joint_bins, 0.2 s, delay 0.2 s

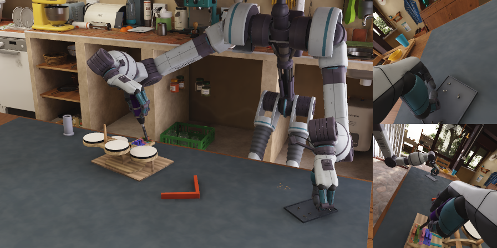R joints 57 56 -10 94 107 -93 -51, 640 -404 957, -10 23 -97, 28 94 20, 24, tips 21 35 153, 33 78 154, 9 82 154. L joints 46 13 0 108 -3 -90 28, 753 330 789, 4 -2 -100, -88 -47 -3, 0, tips 24 -45 133, 27 -72 135, 8 -54 93. Torso joints 421. Base. Camera 2017 472 1547, -84 -41 -37, -44 90 0

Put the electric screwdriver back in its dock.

128 128 128 128 128 128 128 21 128 128 128 128 128 128 128 128 128 128 128 128 128 128 128 128 0 128 128 128 128 128 128 128 128 128 128 128 128 128
